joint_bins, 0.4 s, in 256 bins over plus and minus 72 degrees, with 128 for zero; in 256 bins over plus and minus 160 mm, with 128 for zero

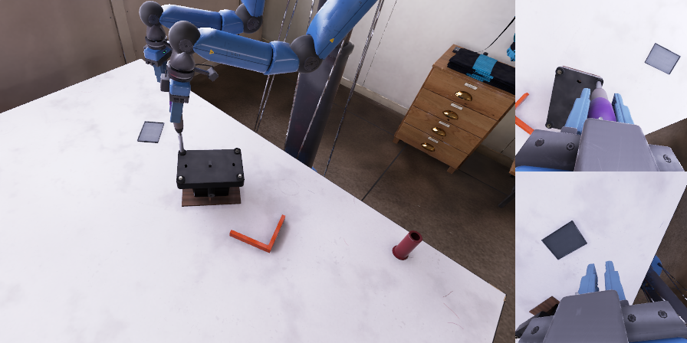R joints 30 -4 106 0 -102 39, 366 -380 184, 0 0 -100, -93 -36 0, 15. L joints -36 25 81 0 -94 0, 521 -109 261, 17 -12 -98, -59 -81 0, 35. Torso joints 838. Base. Camera 935 494 835, -54 -38 -75, -65 75 9

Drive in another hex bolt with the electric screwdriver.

128 128 128 128 128 128 42 128 128 128 128 129 128 69 128 128 128 128
